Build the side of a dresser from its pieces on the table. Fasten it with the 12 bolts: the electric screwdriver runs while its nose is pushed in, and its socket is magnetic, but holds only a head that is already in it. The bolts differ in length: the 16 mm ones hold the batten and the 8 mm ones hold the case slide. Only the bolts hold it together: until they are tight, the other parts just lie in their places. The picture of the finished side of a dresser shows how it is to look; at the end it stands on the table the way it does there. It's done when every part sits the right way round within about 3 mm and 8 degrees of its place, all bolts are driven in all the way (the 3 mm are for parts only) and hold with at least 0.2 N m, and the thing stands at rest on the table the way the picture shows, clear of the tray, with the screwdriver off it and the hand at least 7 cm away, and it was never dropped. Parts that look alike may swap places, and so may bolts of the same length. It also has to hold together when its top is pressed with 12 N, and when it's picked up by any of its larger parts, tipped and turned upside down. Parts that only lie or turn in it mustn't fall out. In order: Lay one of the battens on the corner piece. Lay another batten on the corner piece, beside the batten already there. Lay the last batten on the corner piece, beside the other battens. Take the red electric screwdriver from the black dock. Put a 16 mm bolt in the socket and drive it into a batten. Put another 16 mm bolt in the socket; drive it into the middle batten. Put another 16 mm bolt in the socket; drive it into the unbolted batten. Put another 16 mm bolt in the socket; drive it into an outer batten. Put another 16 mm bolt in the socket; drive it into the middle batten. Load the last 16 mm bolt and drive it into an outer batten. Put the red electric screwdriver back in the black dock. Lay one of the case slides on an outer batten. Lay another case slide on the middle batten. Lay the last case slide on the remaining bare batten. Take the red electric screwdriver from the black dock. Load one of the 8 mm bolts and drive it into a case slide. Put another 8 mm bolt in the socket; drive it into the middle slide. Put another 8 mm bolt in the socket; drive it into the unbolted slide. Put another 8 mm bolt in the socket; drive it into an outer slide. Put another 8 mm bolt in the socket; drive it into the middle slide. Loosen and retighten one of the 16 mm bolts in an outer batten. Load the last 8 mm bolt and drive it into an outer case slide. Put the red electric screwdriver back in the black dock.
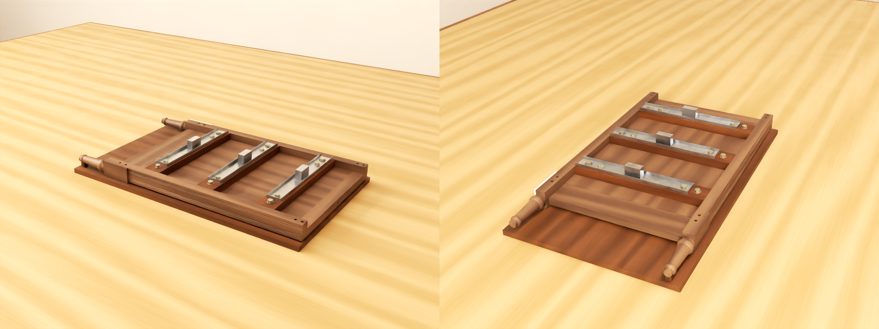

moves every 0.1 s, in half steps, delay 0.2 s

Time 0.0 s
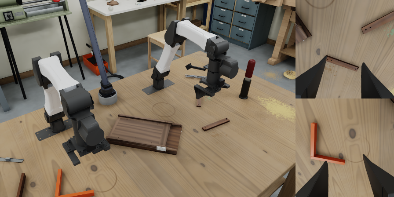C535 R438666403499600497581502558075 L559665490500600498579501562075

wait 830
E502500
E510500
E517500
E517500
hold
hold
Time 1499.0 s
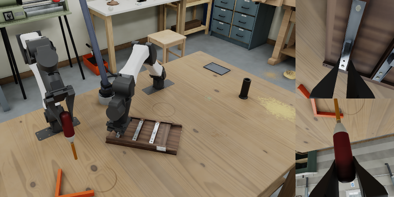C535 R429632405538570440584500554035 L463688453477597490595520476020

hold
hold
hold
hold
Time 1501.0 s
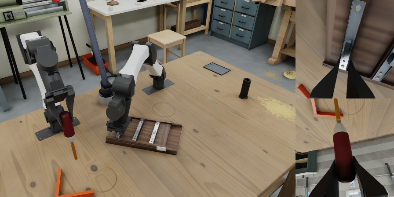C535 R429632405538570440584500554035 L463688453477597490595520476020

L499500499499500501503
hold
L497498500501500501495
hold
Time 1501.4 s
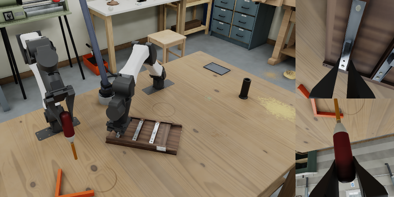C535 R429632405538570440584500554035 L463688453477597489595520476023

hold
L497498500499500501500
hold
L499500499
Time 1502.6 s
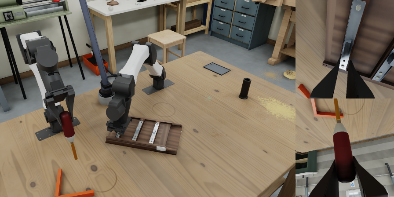C535 R429632405538570440584500554035 L463688453477597489595520476019

hold
hold
hold
hold
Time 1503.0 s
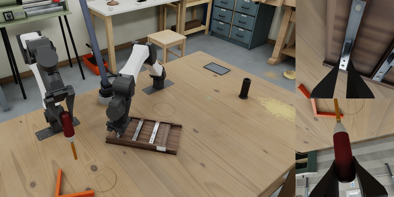C535 R429632405538570440584500554035 L463688453477597489595520476019

hold
hold
hold
hold
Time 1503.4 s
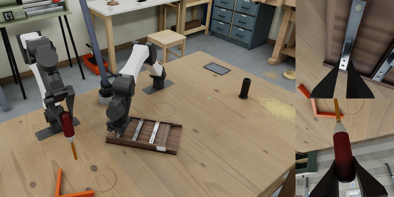C535 R429632405538570440584500554035 L463688453477597489595520476019

hold
hold
hold
hold
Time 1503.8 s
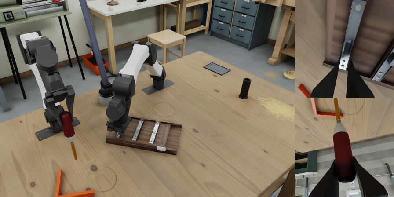C535 R429632405538570440584500554035 L463688453477597489595520476019

hold
hold
hold
L497500500499500501509
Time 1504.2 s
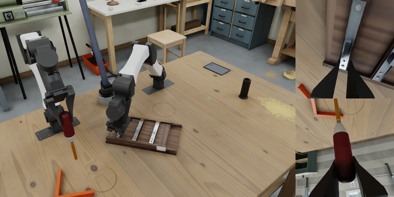C535 R429632405538570440584500554035 L463688453477597489595520476019

hold
L499500499
hold
hold
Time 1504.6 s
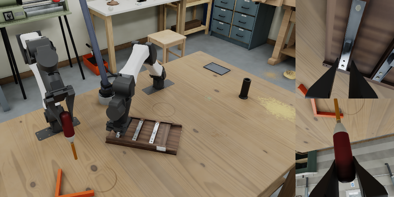C535 R429632405538570440584500554035 L463688453477597489595520476028

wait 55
R514486491493496496500 L499496501
R523488500493488496500 L499494501
R540490514494474497500 L501486501501500501500
R560490530496458496500 L503476503503498503494
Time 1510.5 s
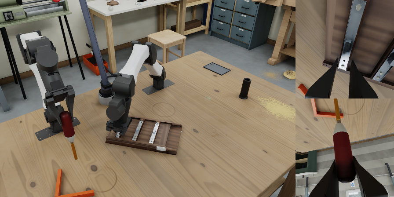C535 R429632406538570440584500554035 L463688453477597489595520476028

R577494547496444496500 L506472506509496508500
R590498562496432496500 L511474508517492514487
R592498575496426496500 L520482508527486524500
R588496585496424493500 L526494508536480535491
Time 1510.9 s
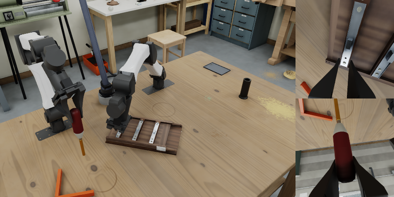C535 R438633412551572452569501573035 L463684454475596491595523477022

R578494592497424492500 L528504508537476539500
R568494597497426489500 L526510505533478535500
R559498591497434489500 L520516503523482525500
R552502581496446487500 L510522501514488517500
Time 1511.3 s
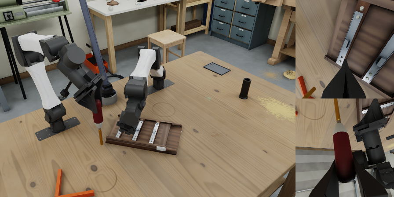C535 R453635429567572482526500597035 L468683455456590506590544495000

R542508563497460489500 L504522501507492510500
R536512543497474489500 L504520501
R529512525 L503516500
R523506514 L500506500501500501500
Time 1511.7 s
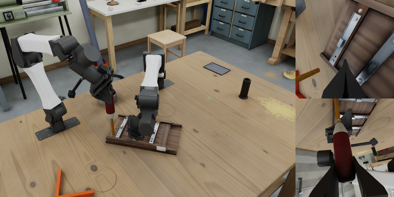C535 R461638445570571508490500599035 L471686455444582511583555508000

R517500505
hold
R514490497
hold
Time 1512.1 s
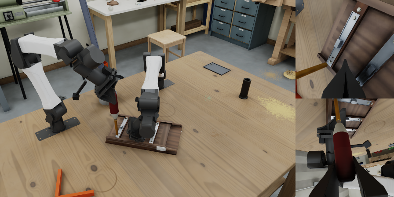C535 R463642449570570511485500599035 L471688456444582511583556509000

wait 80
R514488497
R516490501
R516494504
R514494503
R513494498
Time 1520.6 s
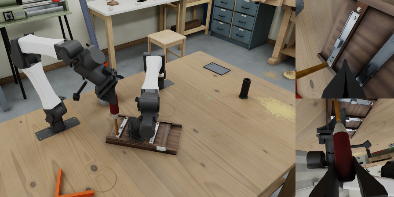C535 R464642449570570511485500599035 L471688455444582511583556509000

R511492497
R513492498
R513492498
R513492498
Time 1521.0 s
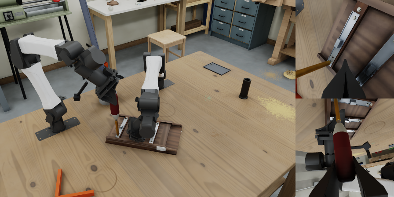C535 R464643450570570511485500599035 L471688455444582511583556509000

hold
R514492497
hold
hold
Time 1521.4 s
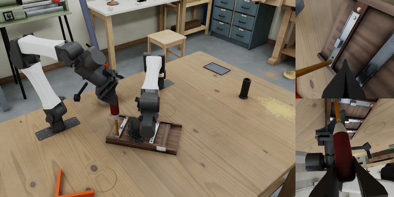C535 R464644450571570510485500599035 L471688455444582511583556509000

hold
hold
hold
hold
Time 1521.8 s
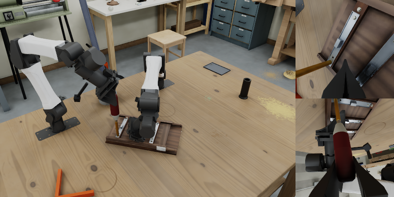C535 R464644450570570510485500599035 L471688455444582511583556509000

hold
hold
hold
hold
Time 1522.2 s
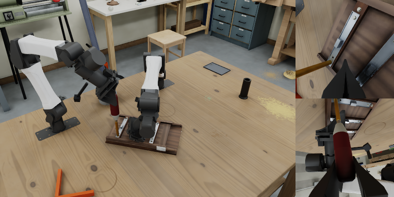C535 R464644450570570510485500599035 L471688455444582511583556509000

hold
hold
hold
hold
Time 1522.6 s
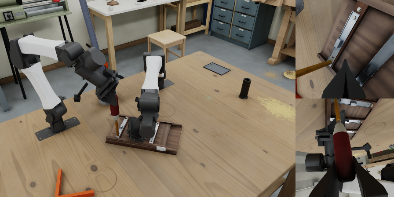C535 R464644450570570510485500599035 L471688455444582511583556509000

hold
hold
hold
hold
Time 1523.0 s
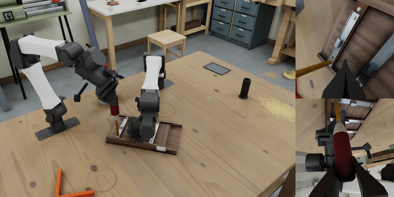C535 R464644450570570510485500599035 L471688455444582511583556509000

hold
hold
hold
hold
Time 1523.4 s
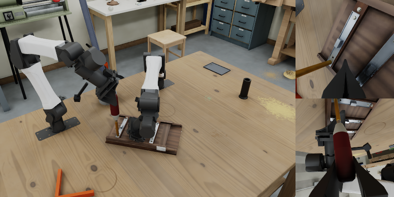C535 R464644450570570510485500599035 L471688455444582511583556509000

hold
hold
hold
hold
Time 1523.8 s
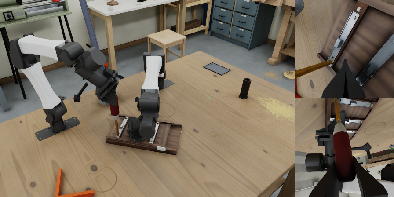C535 R464644450570570510485500599035 L471688455444582511583556509000

hold
hold
hold
hold
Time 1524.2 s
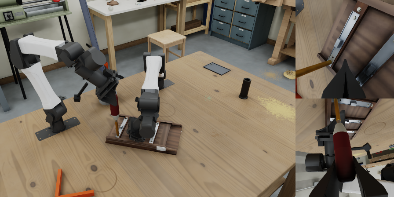C535 R464644450570570510485500599035 L471688455444582511583556509000

hold
hold
hold
hold
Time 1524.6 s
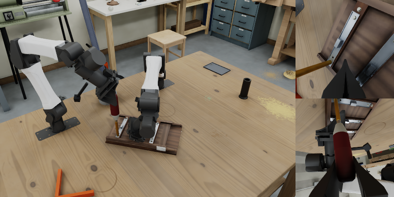C535 R464644450570570510485500599035 L471688455444582511583556509000

hold
hold
hold
hold
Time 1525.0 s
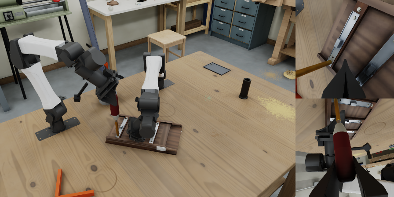C535 R464644450570570510485500599035 L471688455444582511583556509000

hold
hold
hold
hold
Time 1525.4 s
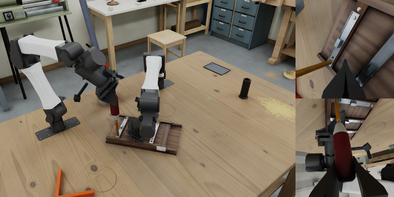C535 R464644450570570510485500599035 L471688455444582511583556509000

hold
hold
hold
hold
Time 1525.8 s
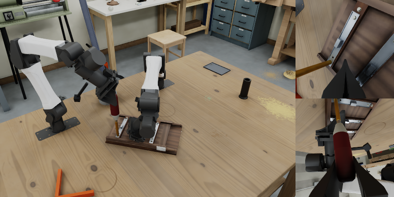C535 R464644450570570510485500599035 L471688455444582511583556509000

hold
hold
hold
hold
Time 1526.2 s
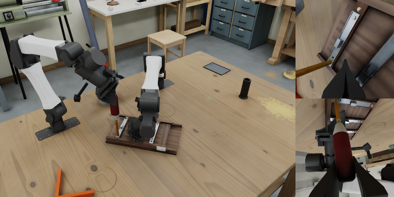C535 R464644450570570510485500599035 L471688455444582511583556509000

hold
hold
hold
R513488498
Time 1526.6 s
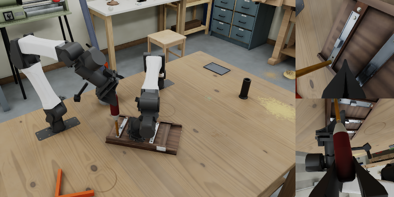C535 R464644450570570510485500599035 L471688455444582511583556509000

R510492498500498494500 L500504500
R506496500500500497500 L500508500499502501500
R503504503500500500500 L500512500
R497510503500502503500 L501516499499502499500
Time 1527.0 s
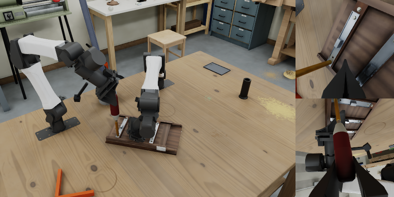C535 R464644450570570510485500599035 L471688455444582511583556509000

R494512503501502504500 L501514499
R493514502503502508500 L504516499
R489516503 L506516497499502496500
R483518503504502510500
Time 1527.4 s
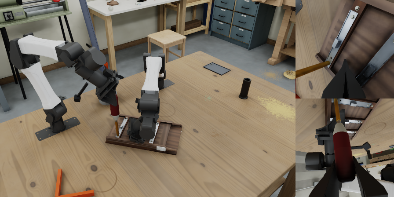C535 R464645450570570510485501599035 L471689455443581511582556508000

R482522505504502513500
R480524506
R479524505504502515500
R479524505
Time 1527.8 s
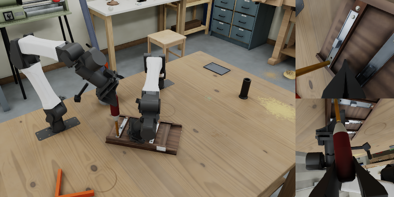C535 R464645450570571510485501599035 L471689455442581511581557509000

R477524503
hold
hold
hold
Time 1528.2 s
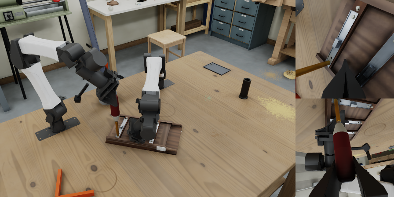C535 R464645450570571511484501599035 L471689455442581511581557509000

hold
hold
hold
hold
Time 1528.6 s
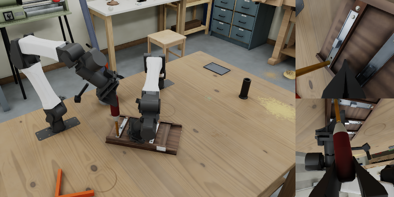C535 R464645450570571511484501599035 L471689455442581511581557509000

hold
hold
hold
hold
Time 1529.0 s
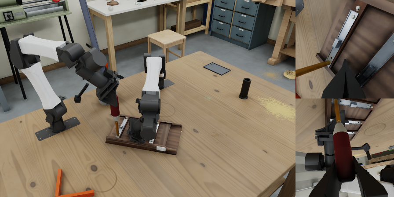C535 R464645450570571511484501599035 L471689455442581511581557509000

hold
hold
hold
hold
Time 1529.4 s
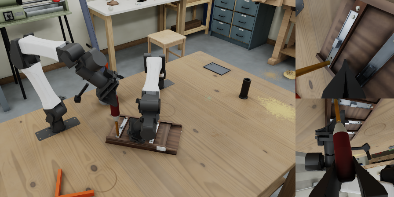C535 R464645450570571511484501599035 L471689455442581511581557509000

hold
hold
hold
hold
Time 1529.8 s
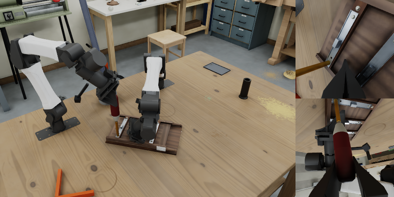C535 R464645450570571511484501599035 L471689455442581511581557509000

hold
R479520505504504513500
R485516504504504510500
R492508503504502507500
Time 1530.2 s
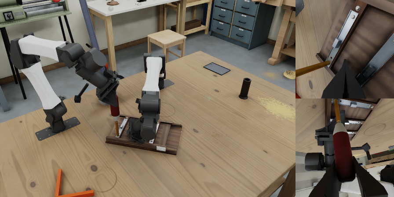C535 R464645450570571511484501599035 L471689455442581511581557509000

R500496500501502501500
R507484501501500496500
R513478498500500494500
R516472498500498492500
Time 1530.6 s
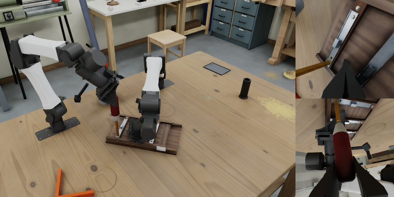C535 R464645450570571510485501599035 L471689455442581511581557509000

R514458497
R513452498
R511454500498498493500
R511462500
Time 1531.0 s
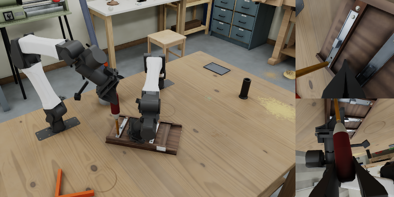C535 R464642450570570511485500599035 L471689455442581511581557509000

hold
R511482497
hold
hold
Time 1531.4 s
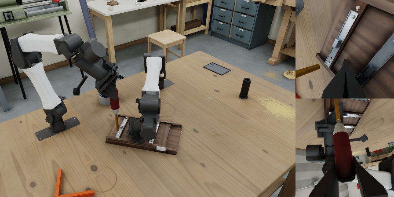C535 R464637450570570511485500599035 L471689455442581511581557509000

hold
hold
hold
hold
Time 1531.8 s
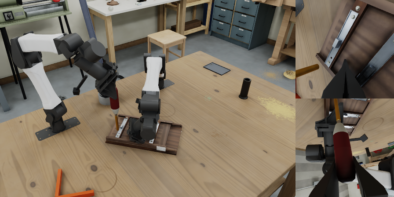C535 R464636450570570511485500599035 L471689455442581511581557509000

hold
hold
hold
hold
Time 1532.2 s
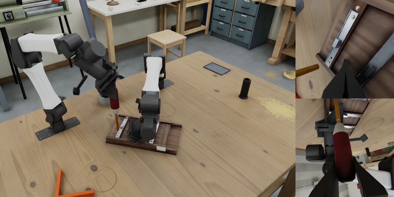C535 R464636450570570511485500599035 L471689455442581511581557509000

hold
hold
hold
hold
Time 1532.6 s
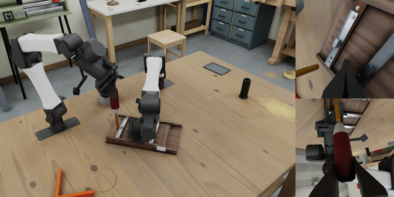C535 R464636450570570511485500599035 L471689455442581511581557509000

hold
hold
hold
hold
